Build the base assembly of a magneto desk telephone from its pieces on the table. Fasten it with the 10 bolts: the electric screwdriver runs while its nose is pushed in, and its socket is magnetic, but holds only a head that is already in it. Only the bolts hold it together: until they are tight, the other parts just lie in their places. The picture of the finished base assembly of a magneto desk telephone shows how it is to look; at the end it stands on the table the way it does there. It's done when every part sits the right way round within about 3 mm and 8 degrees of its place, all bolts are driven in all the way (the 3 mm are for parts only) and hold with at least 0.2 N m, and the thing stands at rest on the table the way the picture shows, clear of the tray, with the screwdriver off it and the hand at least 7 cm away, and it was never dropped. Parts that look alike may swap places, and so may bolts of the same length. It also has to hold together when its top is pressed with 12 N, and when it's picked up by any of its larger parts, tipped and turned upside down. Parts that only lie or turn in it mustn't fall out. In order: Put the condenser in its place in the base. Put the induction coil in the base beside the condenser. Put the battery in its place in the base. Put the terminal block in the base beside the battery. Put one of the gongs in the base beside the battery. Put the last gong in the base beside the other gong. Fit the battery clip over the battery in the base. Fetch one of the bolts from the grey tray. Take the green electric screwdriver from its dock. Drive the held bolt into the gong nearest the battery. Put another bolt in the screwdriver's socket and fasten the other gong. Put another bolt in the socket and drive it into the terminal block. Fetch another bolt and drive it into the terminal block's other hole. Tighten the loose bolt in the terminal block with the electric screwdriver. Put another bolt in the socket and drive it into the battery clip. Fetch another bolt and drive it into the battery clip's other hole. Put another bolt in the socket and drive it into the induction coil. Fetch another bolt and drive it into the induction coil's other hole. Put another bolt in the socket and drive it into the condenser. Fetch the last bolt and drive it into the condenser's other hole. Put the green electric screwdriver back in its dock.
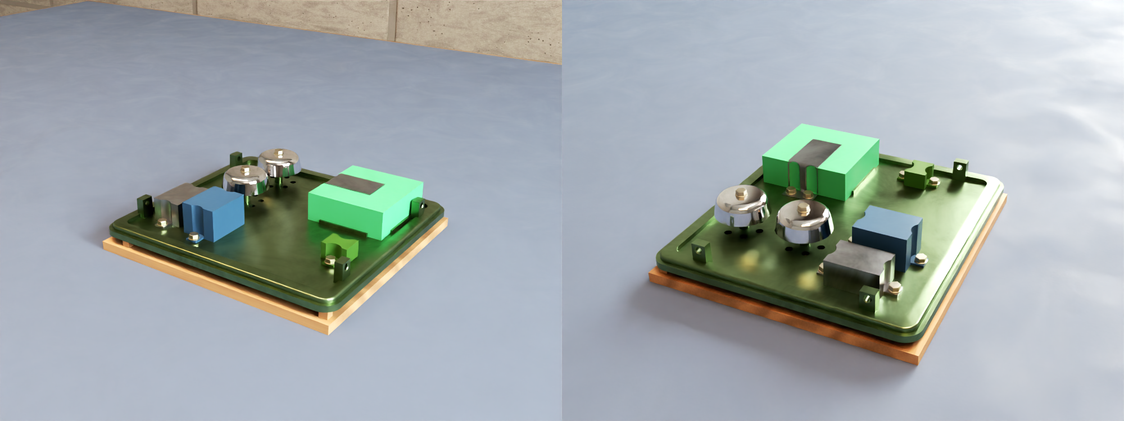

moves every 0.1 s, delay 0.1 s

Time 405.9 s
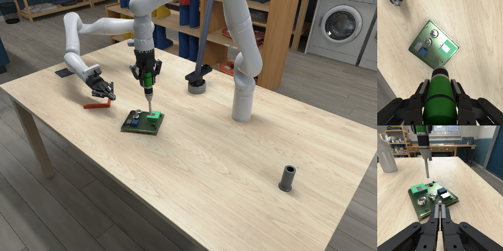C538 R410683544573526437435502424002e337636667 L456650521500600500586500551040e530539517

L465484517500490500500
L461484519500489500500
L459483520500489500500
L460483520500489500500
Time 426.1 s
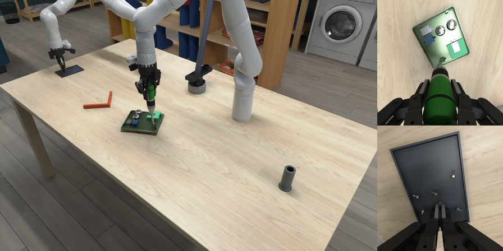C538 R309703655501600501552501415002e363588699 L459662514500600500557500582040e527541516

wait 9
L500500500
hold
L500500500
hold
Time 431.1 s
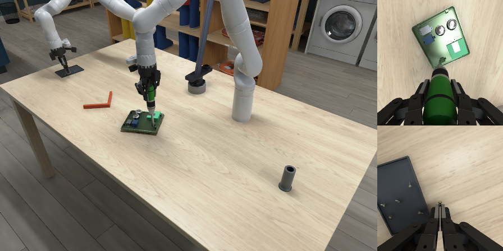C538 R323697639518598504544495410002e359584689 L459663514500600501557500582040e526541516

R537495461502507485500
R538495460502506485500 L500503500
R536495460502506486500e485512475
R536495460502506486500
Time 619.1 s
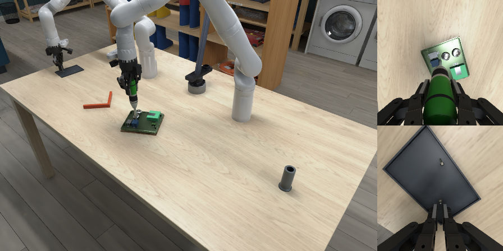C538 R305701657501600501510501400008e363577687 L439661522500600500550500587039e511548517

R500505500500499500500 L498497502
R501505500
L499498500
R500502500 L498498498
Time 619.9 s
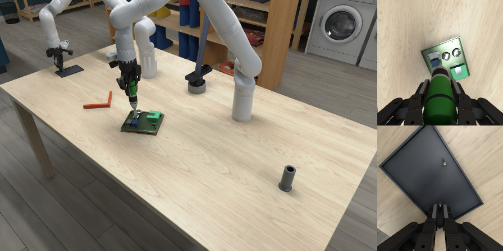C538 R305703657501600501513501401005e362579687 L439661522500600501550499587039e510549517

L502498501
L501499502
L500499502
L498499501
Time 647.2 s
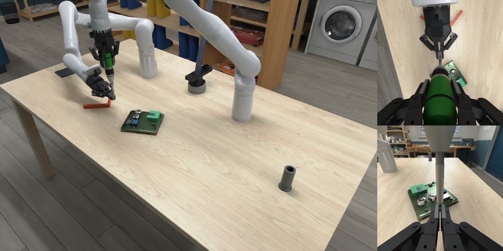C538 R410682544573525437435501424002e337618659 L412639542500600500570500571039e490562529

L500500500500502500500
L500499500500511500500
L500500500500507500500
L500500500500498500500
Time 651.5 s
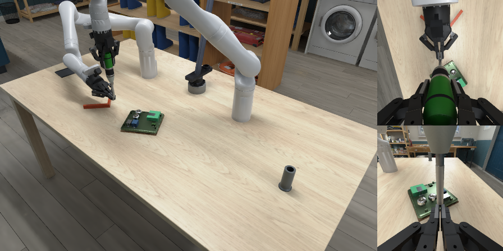C538 R410682544573525437435501424002e337618659 L412639542499600500570500571039e491562528

hold
R496499504 L500494500
R490497509 L501489499
R481496518502501501500 L508492494
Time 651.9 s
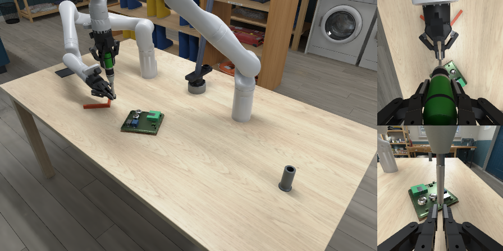C538 R409682545573525437435501424008e337618659 L413638542500600500570500571039e490562528

R475497526504502502500 L516502486
R470500535507503505500 L524513478
R468504541510504507500e520451523 L530519473
R467505544512504508500 L532520473
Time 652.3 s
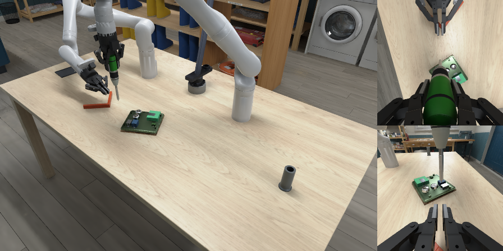C538 R398681557569534436432503427008e341608669 L420641536499600500570501571039e497557525

R467506545513505509500 L530519473
R466507545514505509500 L523519479
R467506545514504509500 L516521487
R467506545513504509500 L509522494
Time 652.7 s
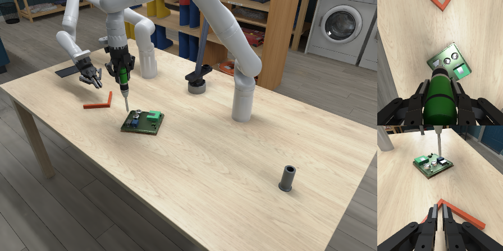C538 R384684576559553439426507433008e352587677 L431650526499600500571501571039e507550518

R467506546513505509500 L503520498
R466507546514505509500 L500516499
R467506545514504509508 L500512500
R467505545513504509500 L500506500
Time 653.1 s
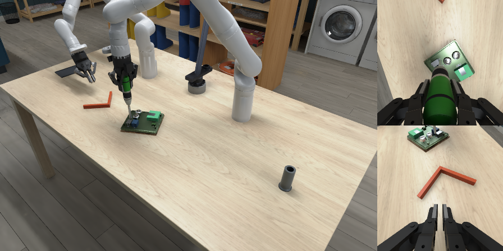C538 R370686595547571447420509440008e363572679 L433659525500600500571500571039e506551517

R466505546513505509500
R466506546514505509500
R467506545514505509500
R467505545514505509500
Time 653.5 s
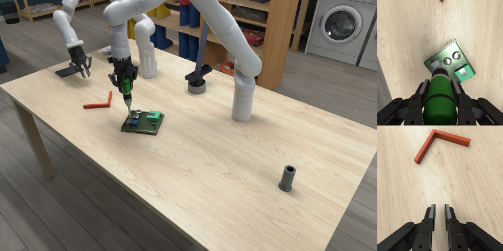C538 R356688615534585459415509448016e372563678 L433660525499600500571500571039e506552516

R467505545513505509500
R466505545513505509500
R466505546514505509500
R466505545514504509500
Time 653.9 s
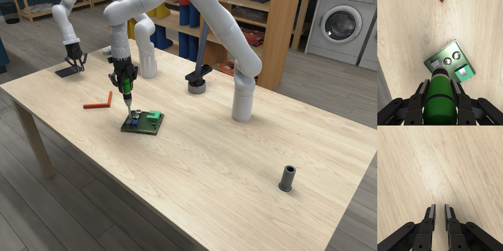C538 R342691634520594474410507457016e376558675 L433660525499600500571500571039e506552516

R466505545514504510500
R468506543513504509500
R470506539512505508500
R478512530509504506500
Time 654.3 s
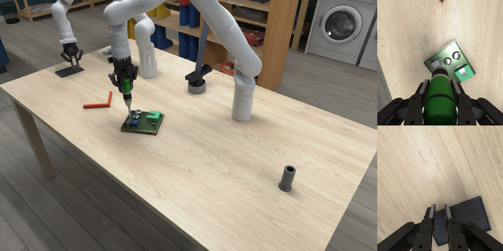C538 R329693653506599491407503464016e377556671 L433660525499600500571500571039e506552516

R486519518506502505500
R493521509
R497516502502500501500
R499509499
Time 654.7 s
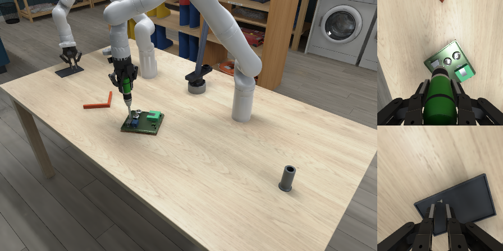C538 R323699660501600498406500467016e373559670 L433660525499600500571500571039e506552516

hold
hold
hold
hold
hold
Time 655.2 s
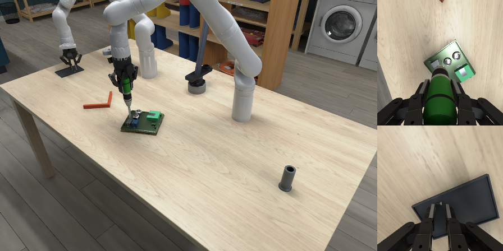C538 R323701660501600499406501467016e371560669 L433660525499600500571500571039e506552516

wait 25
R500501500 L500499500
L499500499
R501503500 L499501499
R500504500
R500505500 L500500500
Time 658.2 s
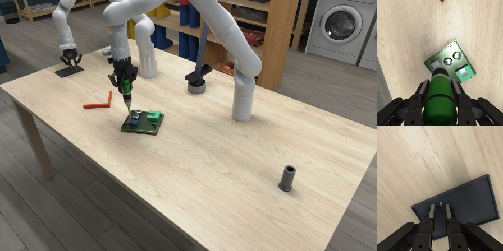C538 R323702660501600499406501467016e371560669 L432660524500600500571500571039e506552516

R500504500 L500501500
hold
R501502500 L501500499
L501498498
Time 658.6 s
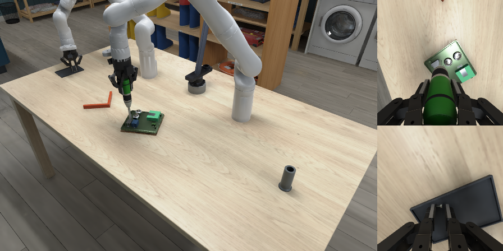C538 R323703660501600499406501467016e370561669 L432661524500600500571500571039e505552516

R500500500500500500484
L500498500
L499499501
R499499504 L499500502
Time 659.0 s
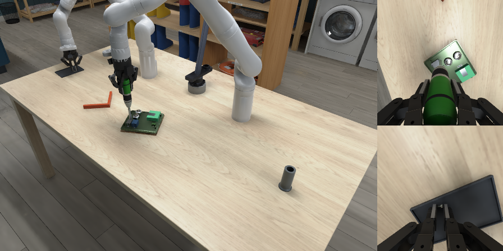C538 R323703660501600499406501467011e370561669 L432661524499600500571500571039e506552516

R500503509
R500504513 L500500501
R499505512 L500500500
R500506509 L500500500
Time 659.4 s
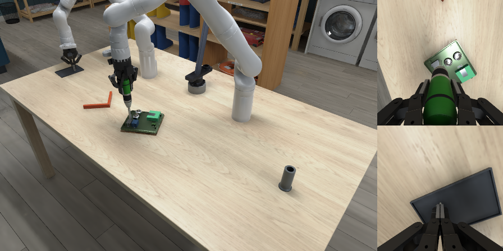C538 R322702663501600499406500466000e371561671 L432661524500600500570500571039e505552516

R501506504500500500514
R502506502500500500510
hold
R501503501
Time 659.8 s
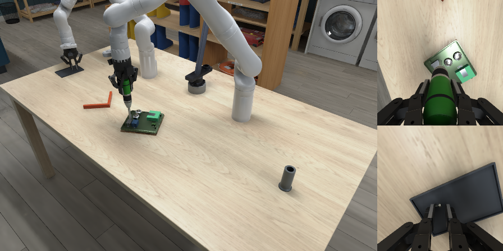C538 R322703664500600498406500466019e371561672 L432662524499600500571500571039e505552516

hold
R500498501
R499494501
R499492500500502500500
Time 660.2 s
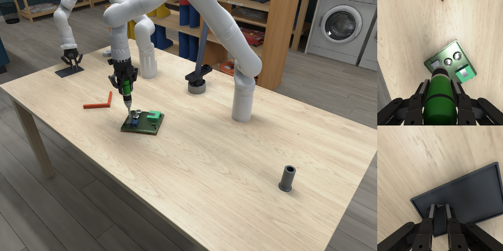C538 R322703665501600499406500466016e371562672 L432662524499600500571500571039e505552516

R500494500500504500500
R501498500500508500500
R501499500500512500500
R501500499500515500500
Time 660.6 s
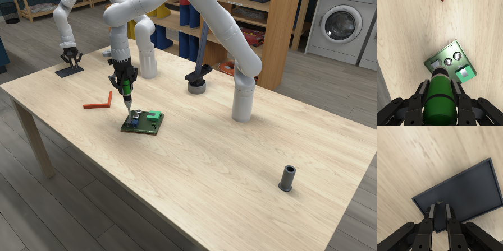C538 R322701665501600499404500472016e372560671 L432662524499600500571500571039e505552516

R501500500500518500500
R502500500500519500500
R501499500500518500500
R502500500500518500500
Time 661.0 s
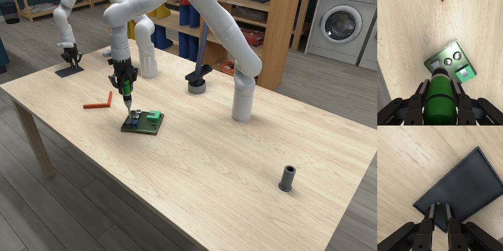C538 R323701665500600498400500500016e372559668 L432662524500600500571500571039e505552516

R501500500500518500500
R502500500500519500500
R501500500500519500500
R502500500500518500500
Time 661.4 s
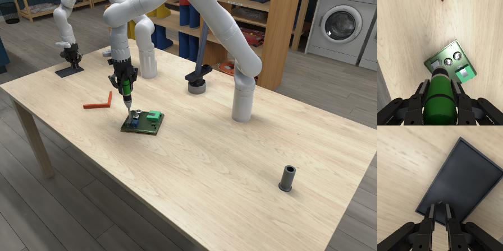C538 R323701665500600498404500528016e372559665 L432662524500600500571500571039e505552516

R502500500501518500500
R502500499501518500500
R501500500500518500500
R501500501500518500500
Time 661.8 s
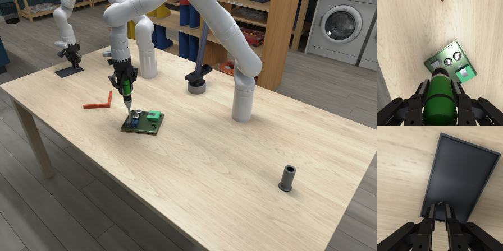C538 R324701665500600499415500552016e371558661 L432662524500600500571500571039e505552516

R501500500500518500500
R501500500500518500500
R501500500500518500500
R502500499500517500500
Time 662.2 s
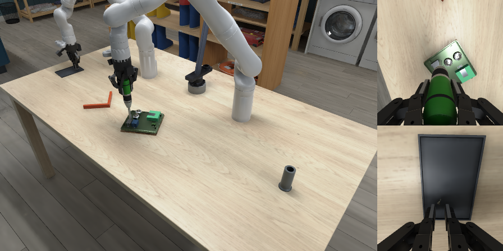C538 R324701665499600499429500571016e371558658 L432662524500600500571500571039e505552516

R501500500500514500500
R501500500500511500493
R501500500500508500500
R501500500500505500500
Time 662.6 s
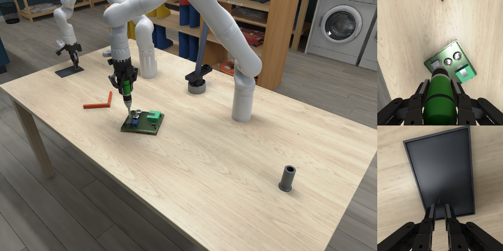C538 R325701665499600499447500585015e371558655 L432662524499600500571500571039e505552516

hold
R500500500500501500500
hold
hold
hold
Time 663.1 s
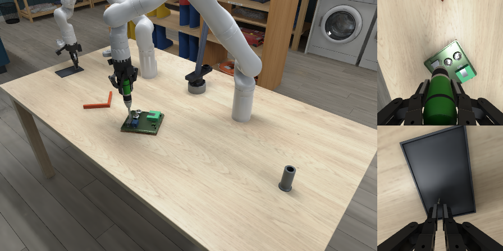C538 R325701665499600499450500587008e371558655 L432662524499600500571500571039e505552516

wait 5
Re502499509
hold
hold
hold
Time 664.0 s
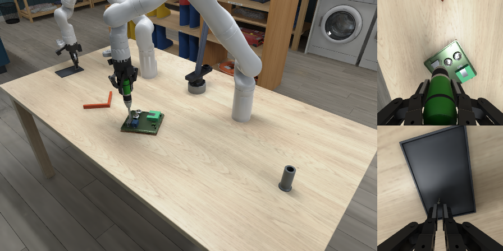C538 R325701665499600499450500587008e371558657 L432662524499600500571500571039e505552516

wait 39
L500499500
L500500500
hold
L500500500
L500500500501500500500
hold
hold
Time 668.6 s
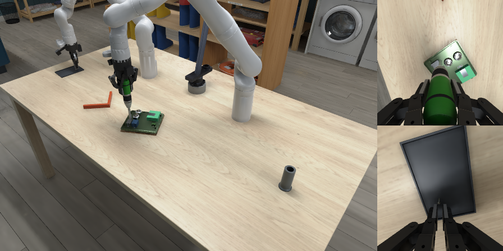C538 R325701665499600499450500587008e371558657 L432662524500600500571500571039e505552516

hold
hold
hold
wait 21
R500500500500502500500 L500501501
